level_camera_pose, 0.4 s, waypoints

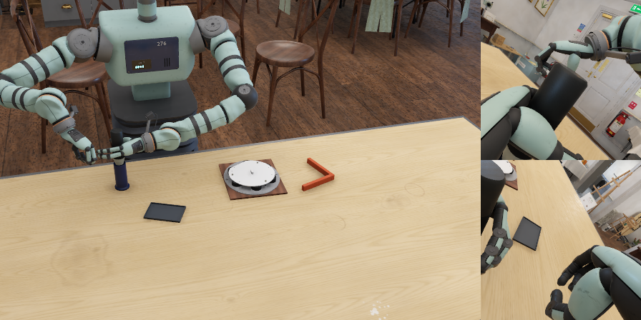R -441 891 1382, 0 100 0, 83 0 -56, 2, tips 14 29 91, 15 50 92, 6 37 62. L -408 905 1506, -96 15 23, 24 3 97, 75, tips 13 5 105, 20 -83 105, 6 -83 105. Base. Camera 1050, 1 53 85, 100 -2 0
R390723596500600500583500444002t500500500i500500500m500500500 L398726626404515523524503597075t500500500i500500500m500500500 B500500500

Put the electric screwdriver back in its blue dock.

R390723595500600500583500444002m500500499 L400724626404516523524502597075i500499500m500499500
